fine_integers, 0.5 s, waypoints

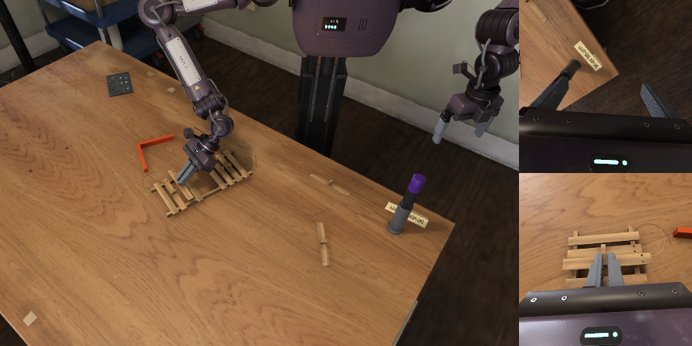R 371 -469 58, 44 -60 -67, -81 -59 0, 7. L 400 281 293, 0 -1 -100, -24 97 -1, 110. Base. Camera 1144 -218 964, -66 -1 -75, -2 100 1
37066,-46903,5777,22955,-11680,10277,663,40049,28113,29317,-3753,31188,-102,11000,0,0,0

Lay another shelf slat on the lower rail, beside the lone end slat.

37033,-46842,5417,22971,-11659,10228,0,40014,28119,29328,-3748,31191,-126,11000,-3,-5,2
